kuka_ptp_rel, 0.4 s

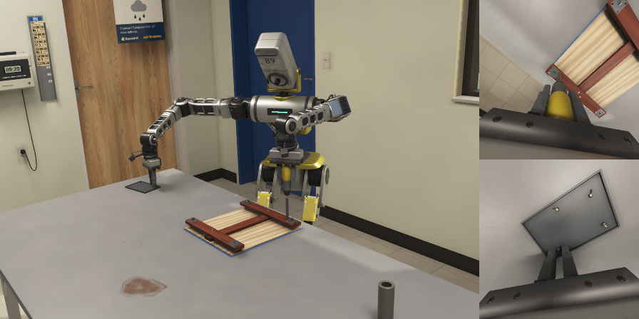R joints 67 93 -87 88 -88 70 31, 323 -562 786, 0 1 -100, -59 -81 -1, 13. L joints 105 19 -112 52 -69 85 29, 591 177 941, 1 -1 -100, 0 -100 1, 34. Torso joints 341. Base. Camera 2179 681 1529, -88 -38 -29, -38 92 -5

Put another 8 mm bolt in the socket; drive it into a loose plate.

R: PTP_REL {A1 -0.79, A2 -0.85, A3 -0.56, A4 -1.33, A5 0.26, A6 -1.32, A7 -0.57}
L: GRIP(0.0)
